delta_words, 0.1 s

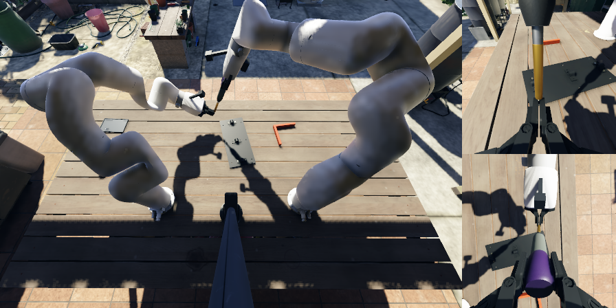R -22 479 598, -35 94 3, 5 -1 100, 34. L -114 677 605, 86 50 -7, -9 1 -100, 2. Camera 788, 0 89 46, 100 0 0

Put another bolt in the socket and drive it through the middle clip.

R right 1 up 1 tipaway 3 ccw 8 close 34 L right 0 close 2
